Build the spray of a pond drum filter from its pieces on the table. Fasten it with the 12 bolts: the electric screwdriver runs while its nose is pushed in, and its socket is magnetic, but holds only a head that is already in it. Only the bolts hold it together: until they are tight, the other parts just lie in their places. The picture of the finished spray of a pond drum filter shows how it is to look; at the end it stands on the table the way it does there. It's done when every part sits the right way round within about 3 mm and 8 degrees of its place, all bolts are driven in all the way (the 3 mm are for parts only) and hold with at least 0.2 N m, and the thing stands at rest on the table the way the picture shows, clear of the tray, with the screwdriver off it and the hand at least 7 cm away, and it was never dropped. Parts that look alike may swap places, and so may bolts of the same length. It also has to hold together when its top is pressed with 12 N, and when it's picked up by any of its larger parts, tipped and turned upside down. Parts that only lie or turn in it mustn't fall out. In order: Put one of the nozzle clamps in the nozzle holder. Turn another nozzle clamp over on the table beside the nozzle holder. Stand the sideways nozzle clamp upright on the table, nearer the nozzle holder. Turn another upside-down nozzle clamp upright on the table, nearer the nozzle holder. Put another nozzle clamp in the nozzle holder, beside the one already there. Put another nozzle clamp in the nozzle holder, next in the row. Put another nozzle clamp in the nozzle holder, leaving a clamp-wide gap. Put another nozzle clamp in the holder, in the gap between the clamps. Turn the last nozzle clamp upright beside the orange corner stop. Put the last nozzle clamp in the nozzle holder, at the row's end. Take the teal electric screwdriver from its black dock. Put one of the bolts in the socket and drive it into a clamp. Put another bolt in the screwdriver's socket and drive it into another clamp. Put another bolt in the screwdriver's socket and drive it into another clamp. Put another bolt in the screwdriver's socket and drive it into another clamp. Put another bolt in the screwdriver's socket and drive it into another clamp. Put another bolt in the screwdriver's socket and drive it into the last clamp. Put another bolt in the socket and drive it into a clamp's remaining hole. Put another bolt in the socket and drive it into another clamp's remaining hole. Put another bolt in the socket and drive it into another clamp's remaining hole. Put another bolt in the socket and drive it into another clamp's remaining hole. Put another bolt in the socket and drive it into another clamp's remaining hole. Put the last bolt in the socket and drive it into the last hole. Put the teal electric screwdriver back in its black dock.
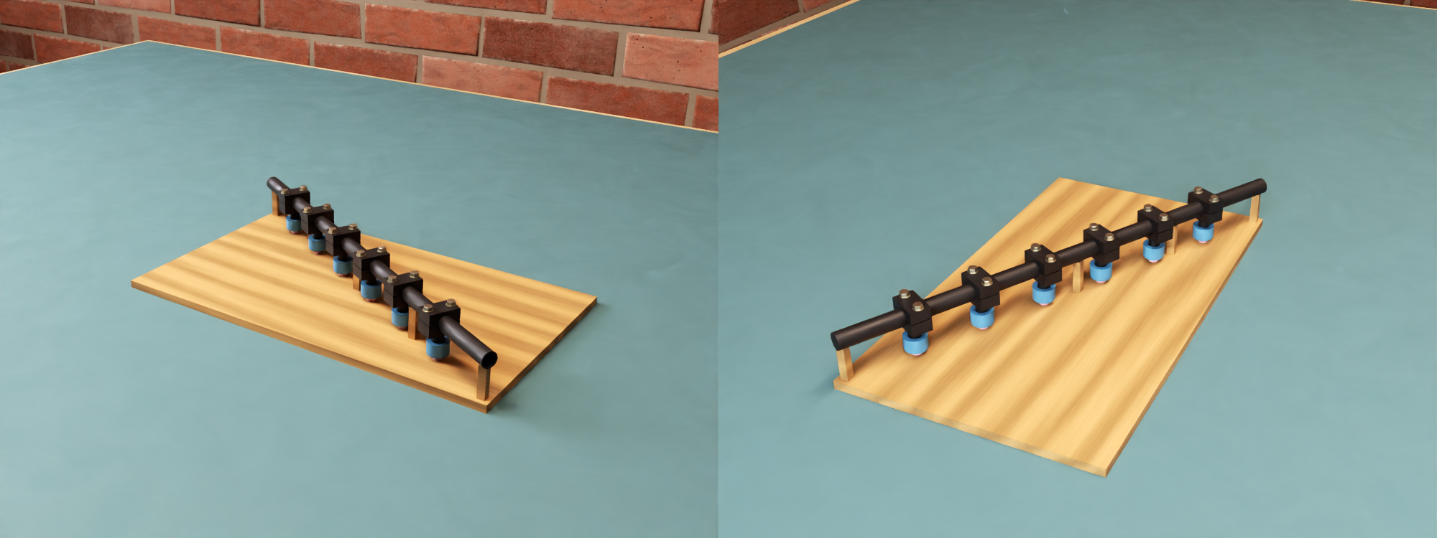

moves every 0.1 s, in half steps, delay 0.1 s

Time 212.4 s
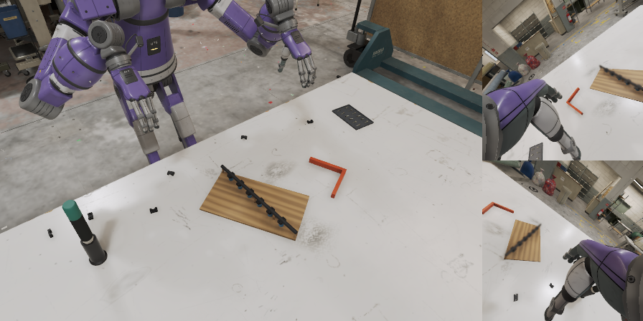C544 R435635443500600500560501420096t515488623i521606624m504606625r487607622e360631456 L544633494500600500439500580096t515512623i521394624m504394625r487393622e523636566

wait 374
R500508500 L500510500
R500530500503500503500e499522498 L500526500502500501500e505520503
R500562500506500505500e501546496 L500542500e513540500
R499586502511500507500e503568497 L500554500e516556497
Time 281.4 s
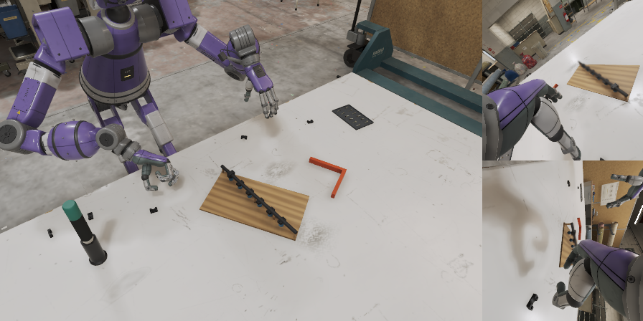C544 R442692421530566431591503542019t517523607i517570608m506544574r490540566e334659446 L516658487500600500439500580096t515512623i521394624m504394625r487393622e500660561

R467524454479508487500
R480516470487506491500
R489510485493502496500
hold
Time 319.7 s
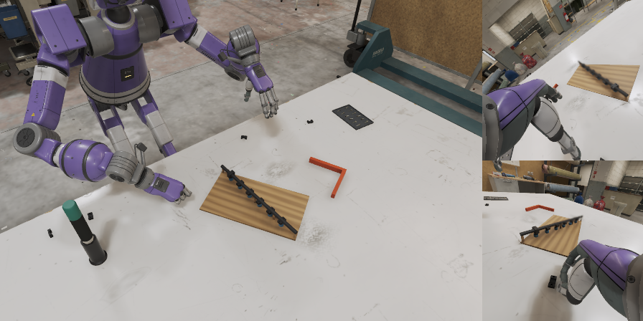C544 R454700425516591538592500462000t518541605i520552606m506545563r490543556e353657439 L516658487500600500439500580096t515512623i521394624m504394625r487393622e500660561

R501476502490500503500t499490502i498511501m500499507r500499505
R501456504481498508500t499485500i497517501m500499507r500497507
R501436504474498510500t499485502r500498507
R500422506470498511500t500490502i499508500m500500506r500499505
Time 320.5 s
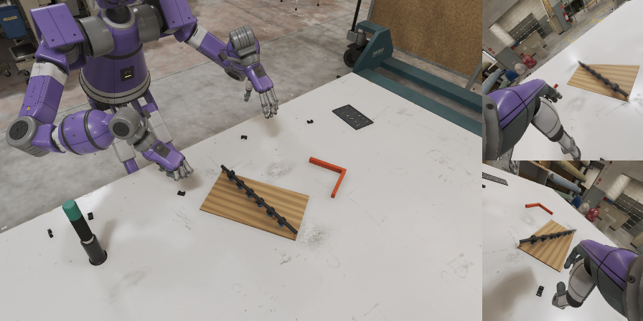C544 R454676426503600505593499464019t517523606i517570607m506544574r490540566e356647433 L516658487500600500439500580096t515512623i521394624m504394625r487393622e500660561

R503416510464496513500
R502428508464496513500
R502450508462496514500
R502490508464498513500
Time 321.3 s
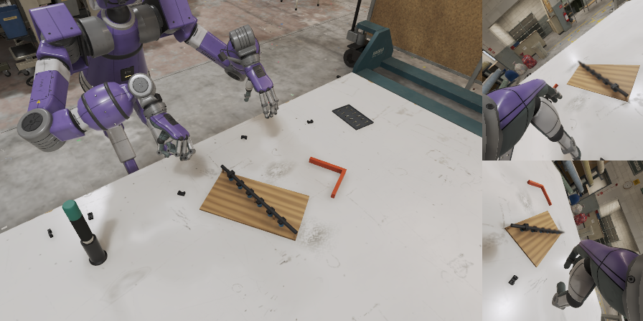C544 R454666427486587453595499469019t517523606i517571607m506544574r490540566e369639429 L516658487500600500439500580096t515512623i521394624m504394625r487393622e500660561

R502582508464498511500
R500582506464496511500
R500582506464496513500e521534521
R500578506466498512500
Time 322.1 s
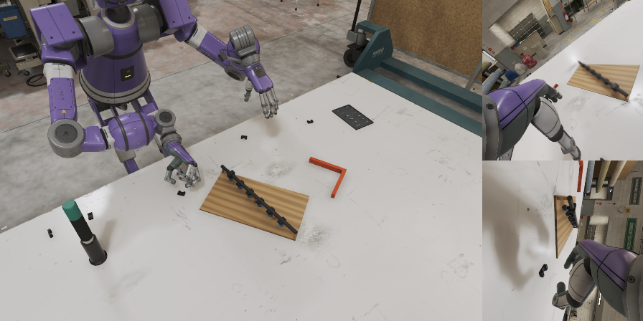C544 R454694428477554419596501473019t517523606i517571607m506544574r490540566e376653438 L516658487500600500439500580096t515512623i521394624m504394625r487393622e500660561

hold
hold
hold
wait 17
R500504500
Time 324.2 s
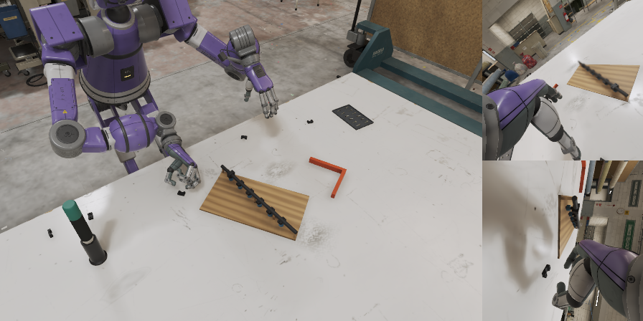C544 R454695428477553418596501474019t517523606i517571607m506544574r490540566e377654438 L516658487500600500439500580096t515512623i521394624m504394625r487393622e500660561

R500512500
R498522501500502500500
R499528502e506508506
R501530502
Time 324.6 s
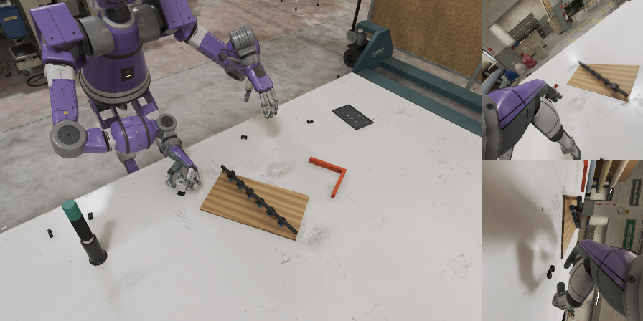C544 R453699428477553419596501473019t517523606i517571607m506544574r490540566e377655439 L516658487500600500439500580096t515512623i521394624m504394625r487393622e500660561

R500524500
R500516500
R500508500
hold
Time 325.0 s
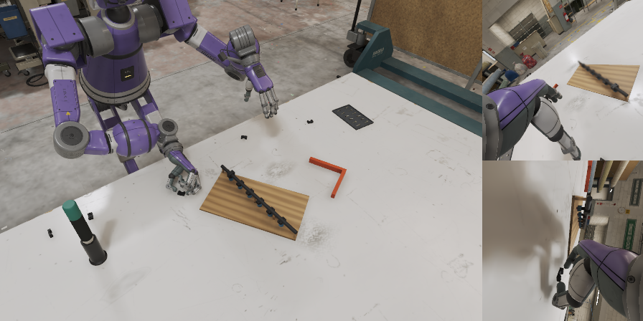C544 R454703428477553419596501473019t517523606i517571607m506544574r490540566e377656440 L516658487500600500439500580096t515512623i521394624m504394625r487393622e500660561

hold
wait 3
R500502500
hold
hold
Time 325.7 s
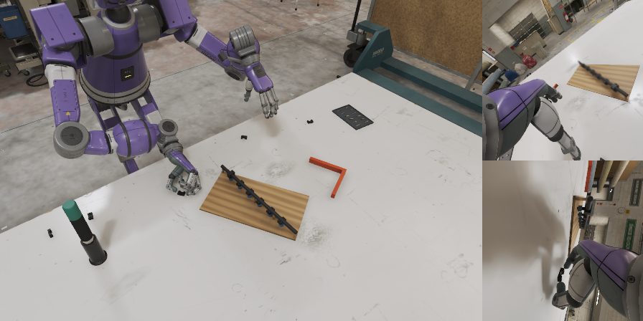C544 R453704428477553419596501473019t517523606i517571607m506544574r490540566e377657440 L516658487500600500439500580096t515512623i521394624m504394625r487393622e500660561

hold
R500502500
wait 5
Rt500501500i500499500
hold
Rt500503500i500497500m500500499r500500499
Rt501505499i501495499m500500497r500500497
Rt501506498i501494498
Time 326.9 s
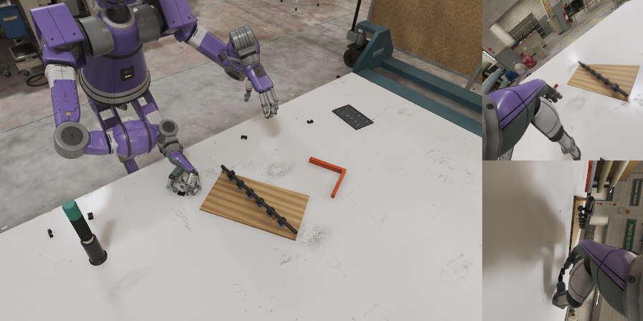C544 R454704428477553419596501473017t517524606i517569607m506544574r490540566e377657440 L516658487500600500439500580096t515512623i521394624m504394625r487393622e500660561

Rt501505499m500500497r500500497
Rt500503500m500500497r500500497
Rt500503500i500498500m500500497
Ri500497500m500500497r500501497
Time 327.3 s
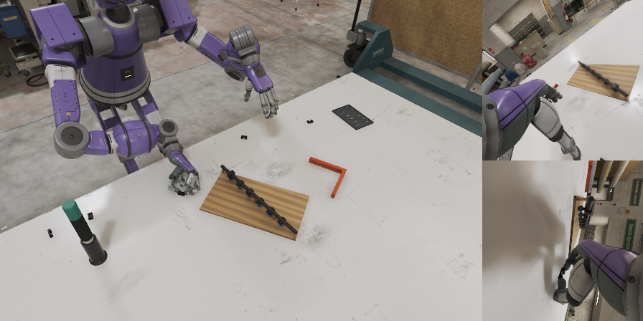C544 R453704428477553419596501473010t518529605i518564606m506544570r490540562e377657440 L516658487500600500439500580096t515512623i521394624m504394625r487393622e500660561

Rt501505499i501495500m500500497r500501497
Ri501495499m500500497
Rt501506498i501494498m500500497r500501498
Rm500500497r500501498
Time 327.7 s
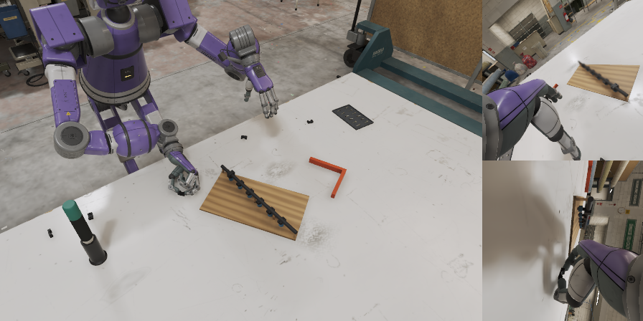C544 R454704428477553419596500473009t517530606i518564607m506544566r490541558e377657440 L516658487500600500439500580096t515512623i521394624m504394625r487393622e500660561

Rm500501498
Rr500501499
Rm500501499
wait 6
R500498500
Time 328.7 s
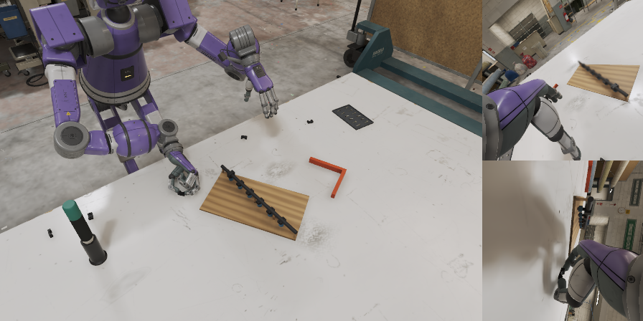C544 R454704428477553419596501473010t517530606i518564607m506545563r490543556e377657440 L516658487500600500439500580096t515512623i521394624m504394625r487393622e500660561

R499492498
R500484500502500499500
R497476503506500498500
R496476507513502496500t500506498i501494498
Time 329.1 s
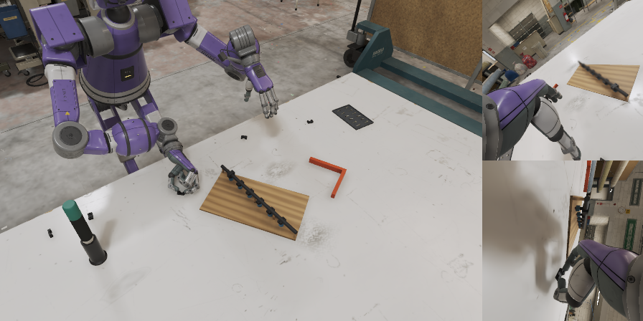C544 R453701428477554419596501473009t518530606i518563607m506545563r490543556e377656440 L516658487500600500439500580096t515512623i521394624m504394625r487393622e500660561

R493480511520502492500
R490488514528502489500
R488496514533502490500
R488498516536504489500t500507497
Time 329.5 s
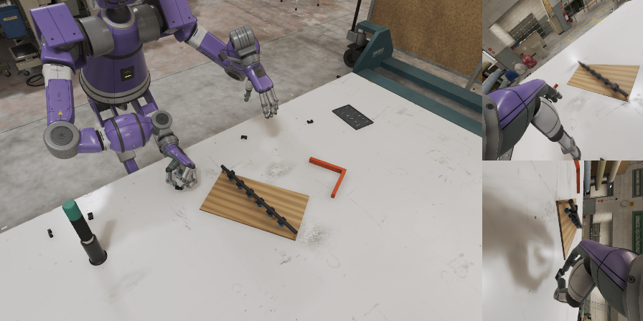C544 R452698431479568430596499471009t518530607i518563607m506545563r490543556e373655438 L516658487500600500439500580096t515512623i521394624m504394625r487393622e500660561

R488498516536502487500e465490490
R488496516536502487500
R486496515536502487500
R488498514536502489500
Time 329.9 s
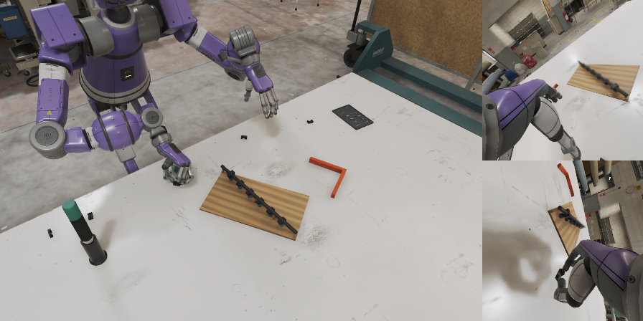C544 R449699435485586451595499469009t518530607i518563608m506545563r490543556e365653436 L516658487500600500439500580096t515512623i521394624m504394625r487393622e500660561

R488500514536502489500
R491500511538502486500
R494500502536502487500
R499500490536504487500
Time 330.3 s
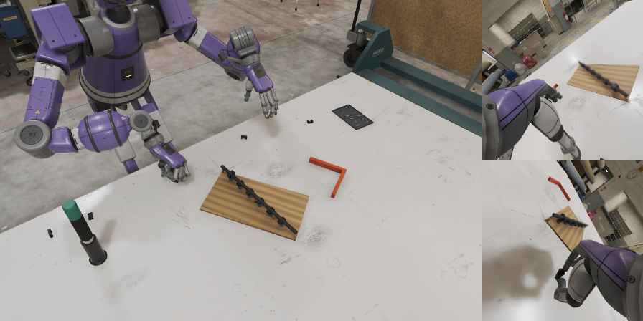C544 R447699439493597475595498468009t518531606i518563608m506545563r490543556e357652435 L516658487500600500439500580096t515512623i521394624m504394625r487393622e500660561

R506500479536504487500
R510502472536502489500
R513502467536502487500
R514500464536502487500
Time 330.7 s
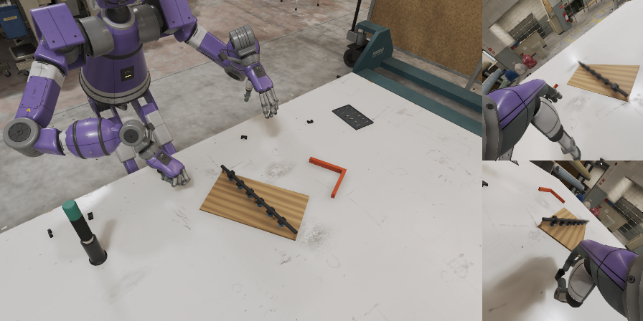C544 R449700436501600501594499465009t518531606i518563608m506545563r490543556e351650435 L516658487500600500439500580096t515512623i521394624m504394625r487393622e500660561

R514502464538502486500e496484493
R514502464536502487500
R512504465536502487500
R513504467536502487500
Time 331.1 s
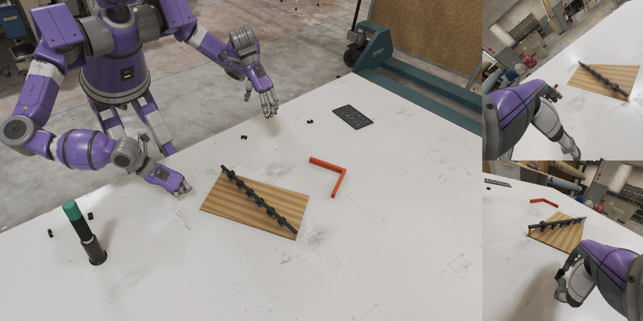C544 R452700429511596527593500463008t518531606i518563608m506545563r490543556e350647434 L516658487500600500439500580096t515512623i521394624m504394625r487393622e500660561

R513504467534504488500
R512508471530504489500
R508512479522502491500
R505518488513500496500
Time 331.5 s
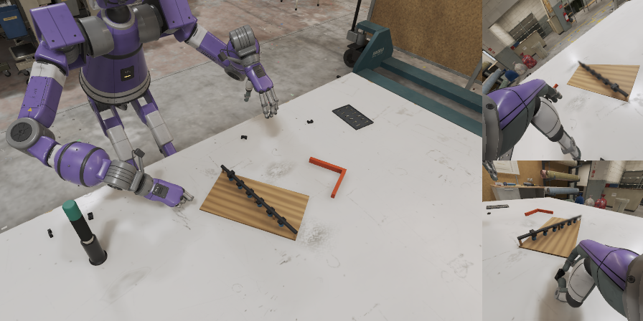C544 R455701423519586548592501461008t518531606i518563608m506545563r490543556e354649434 L516658487500600500439500580096t515512623i521394624m504394625r487393622e500660561

R503520495506500498500
R502520499
R500514500
R500508500
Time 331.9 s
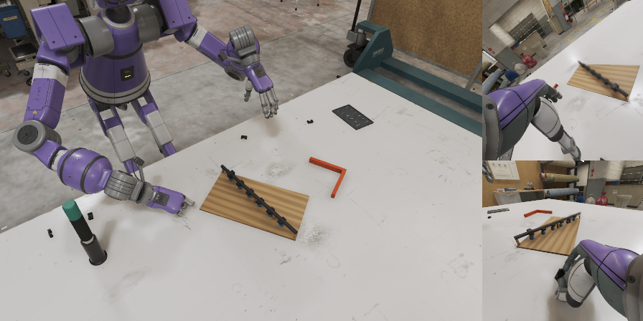C544 R456704422521583552592501462008t518531606i518563607m506545563r490543556e356652436 L516658487500600500439500580096t515512623i521394624m504394625r487393622e500660561

hold
hold
hold
hold
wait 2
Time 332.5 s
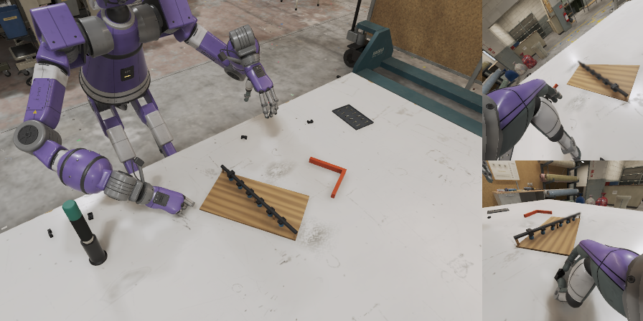C544 R456704422521583551592500461009t518531607i518563607m506545563r490543556e357653436 L516658487500600500439500580096t515512623i521394624m504394625r487393622e500660561

hold
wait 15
Ri501495499
hold
Rt500507496
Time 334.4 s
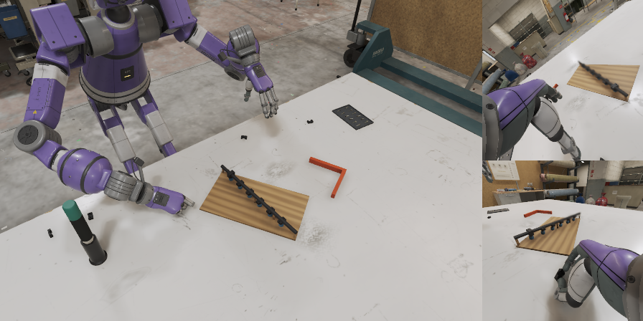C544 R456704422521583551592500461009t518531607i518563607m506545563r490543556e357653436 L516658487500600500439500580096t515512623i521394624m504394625r487393622e500660561

hold
hold
hold
hold
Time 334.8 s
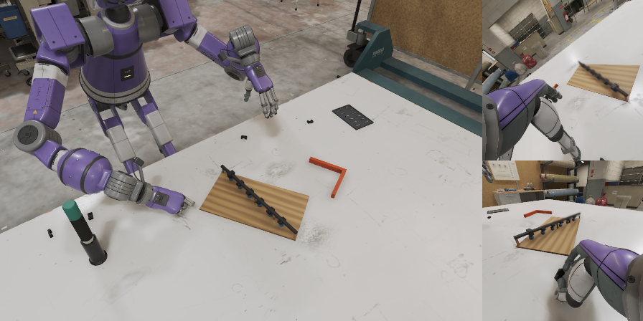C544 R456704422521583551592500461009t518531606i518563607m506545563r490543556e357653436 L516658487500600500439500580096t515512623i521394624m504394625r487393622e500660561

hold
hold
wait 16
R501506502502500499500
R500506500504500499500
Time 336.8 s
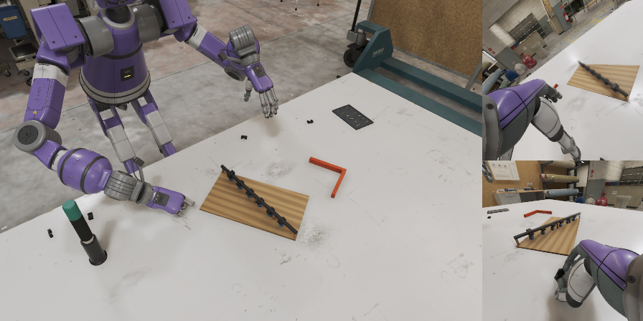C544 R456704422521583551592500461009t518531606i518563607m506545563r490543556e357653436 L516658487500600500439500580096t515512623i521394624m504394625r487393622e500660561

R500508500508500498500
R498510501511500496500
R498512501513500494500
R500512500513500494500
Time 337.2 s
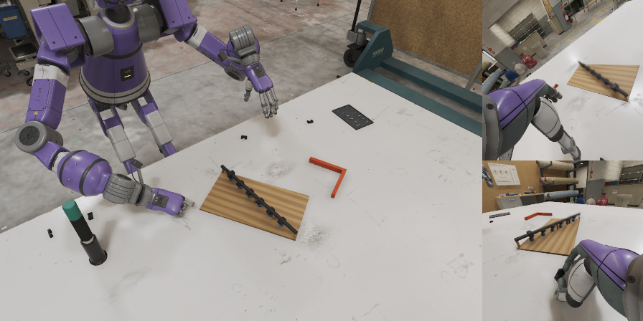C544 R456704422524580556592500461009t518531606i518563607m506545563r490543556e357654437 L516658487500600500439500580096t515512623i521394624m504394625r487393622e500660561

R500512500511500495500
hold
R498510501
R498510499
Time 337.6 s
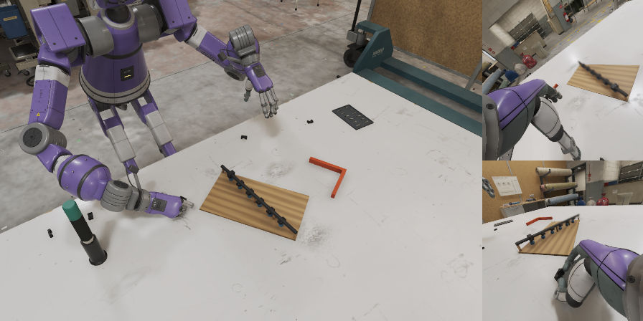C544 R456705422528575561592498461009t518531606i518563607m506545563r490543556e358656438 L516658487500600500439500580096t515512623i521394624m504394625r487393622e500660561

hold
R498510499
hold
hold
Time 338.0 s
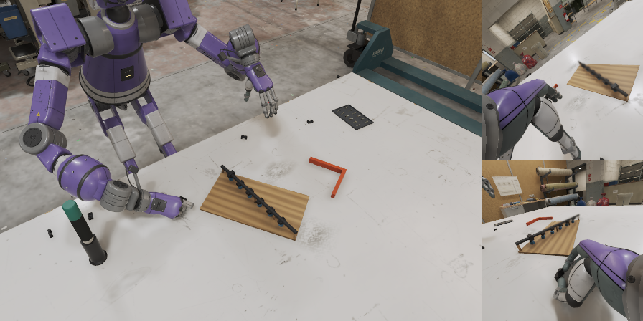C544 R456705422527575561592498461008t518531606i518563607m506545563r490543556e358656438 L516658487500600500439500580096t515512623i521394624m504394625r487393622e500660561

hold
hold
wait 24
Rt500505498i500496499
Rt500501500i500499500
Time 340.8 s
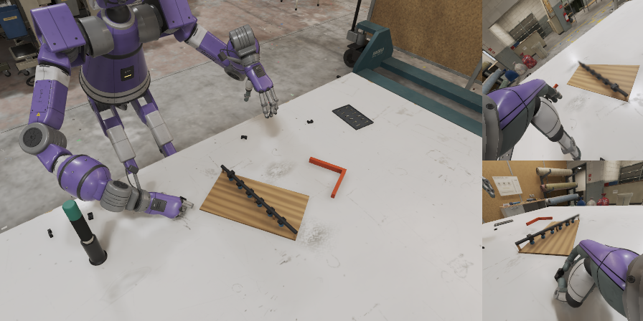C544 R456705421527575561592498461008t518531606i518563608m506545563r490543556e358656438 L516658487500600500439500580096t515512623i521394624m504394625r487393622e500660561

Rt500499500i500501500
R498510499503500503500t500498500i500502500
Rt500497500i500503500
Rt500497500i500503500
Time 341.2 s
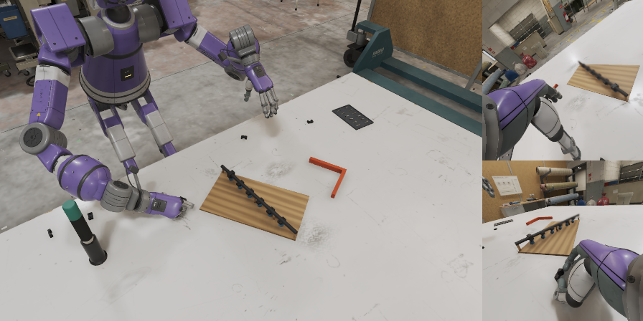C544 R456705421527575561592498461011t518529606i518564608m506545563r490542555e358656438 L516658487500600500439500580096t515512623i521394624m504394625r487393622e500660561

Rt499494501i499506500m500499502r500499502
Rt499496500m500499506r500499504
Rt499497500r501498509
Rm500500506r501499510
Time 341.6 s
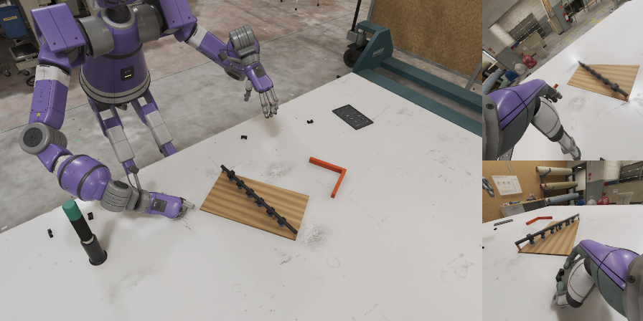C544 R456705421527575561592498461018t517524607i517570608m506544567r489541557e358656438 L516658487500600500439500580096t515512623i521394624m504394625r487393622e500660561

Rm500500506r501500509
Rr500500508
Rm500500503r500501507
Rr500503507
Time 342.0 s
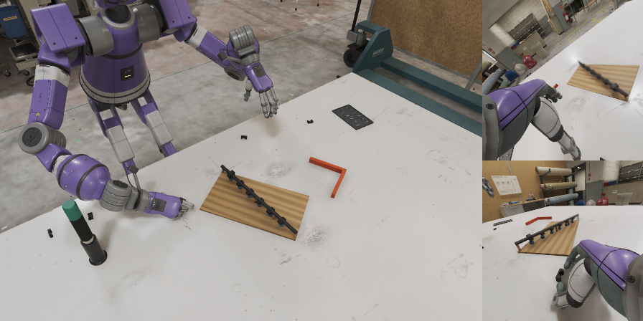C544 R455704421527575560592498461019t517523606i517571608m506544573r490537565e358656438 L516658487500600500439500580096t515512623i521394624m504394625r487393622e500660561

Rr500504507
Rr499504507
hold
hold
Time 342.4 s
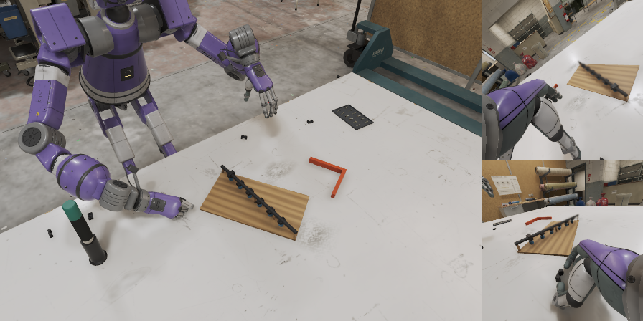C544 R455704421528575560592498461019t517523606i517571608m506544574r490539570e358656438 L516658487500600500439500580096t515512623i521394624m504394625r487393622e500660561

Rr500503503
hold
Rr501503502
Rr501503501
Rr500503500
Rr500503500
Rr500502499
hold
Rr500501500
Rr501500500
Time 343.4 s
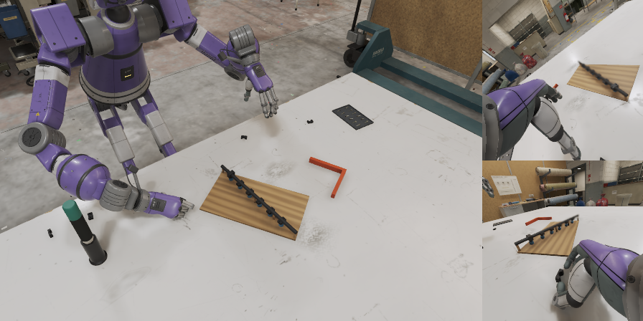C544 R456704421528575560592497461019t517523606i517571608m506544574r490542567e358656438 L516658487500600500439500580096t515512623i521394624m504394625r487393622e500660561

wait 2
Rr500499500
Rr500499499
Rr500499499
Rr500499499
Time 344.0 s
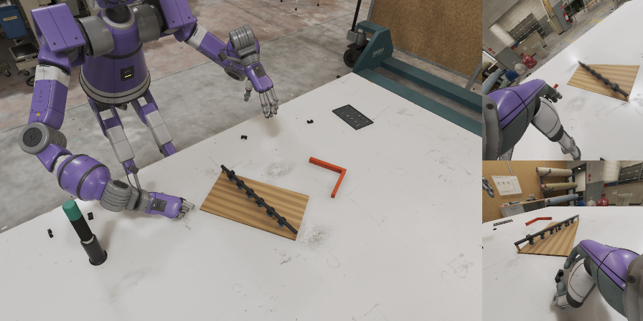C544 R456704421527575560592497461019t517523606i517571608m506544574r490541567e358656438 L516658487500600500439500580096t515512623i521394624m504394625r487393622e500660561

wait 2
Rr501499499
R495510506
R495504506
R496492507501500504500
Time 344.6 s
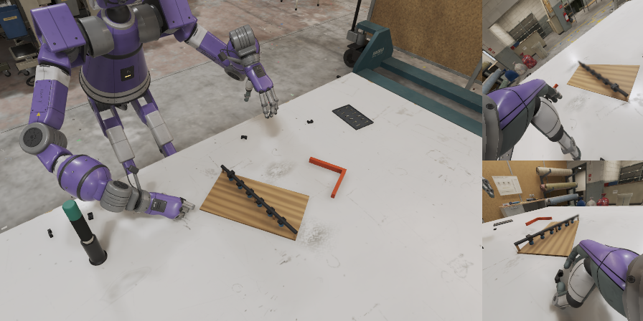C544 R456704421527575560592498461019t517523606i517571608m506544574r490540567e358656438 L516658487500600500439500580096t515512623i521394624m504394625r487393622e500660561

R495472510495500506500
R493448512486502509500e468460478
R493434517478502511500
R490428522472502513500
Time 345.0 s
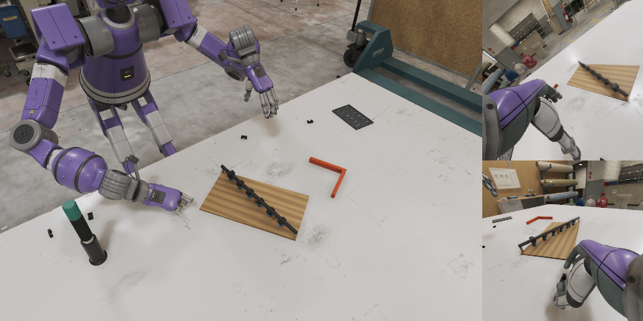C544 R454697423524580555592500461019t517523606i517571608m506544574r491540566e354652436 L516658487500600500439500580096t515512623i521394624m504394625r487393622e500660561

R489426524467500516500r499501500
R489428526468500518500
R492428528467502516500
R489424526465502517500
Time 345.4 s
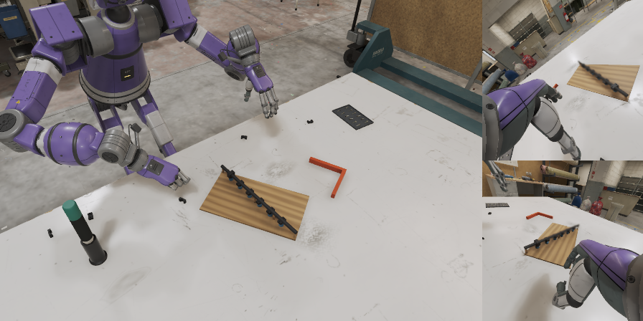C544 R452682427514593534592501460019t517523606i517571608m506544574r490540566e349640431 L516658487500600500439500580096t515512623i521394624m504394625r487393622e500660561

R487424527465502517500
R487424525465502517500e522452483
R489426526465502517500
R493434525466500519500
